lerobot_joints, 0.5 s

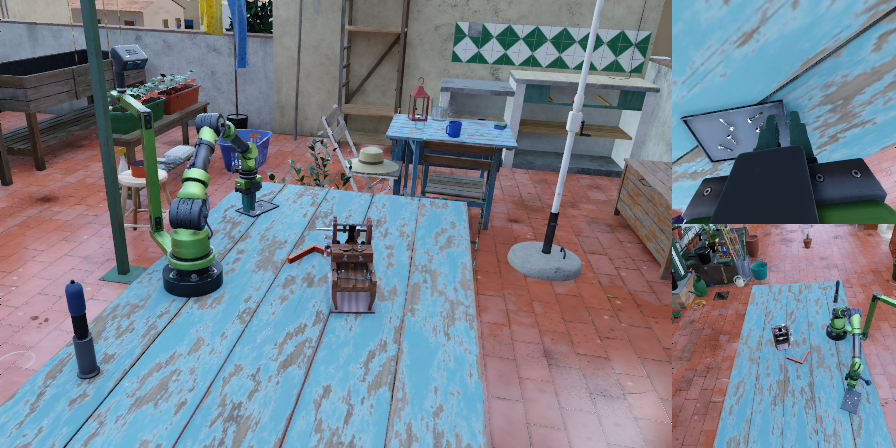R joints -52 47 -10 78 -8 64 93, 358 370 33, 0 1 -100, -94 -35 -1, 17. Camera -461 -1364 811, 53 75 -40, 83 -56 4
{"j1.pos": -52.2, "j2.pos": 47.3, "j3.pos": -10.0, "j4.pos": 78.4, "j5.pos": -8.5, "j6.pos": 64.0, "j7.pos": 92.6, "grip.pos": 18}

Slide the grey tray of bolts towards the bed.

{"j1.pos": -51.9, "j2.pos": 49.3, "j3.pos": -9.6, "j4.pos": 78.6, "j5.pos": -7.4, "j6.pos": 61.3, "j7.pos": 93.2, "grip.pos": 15}
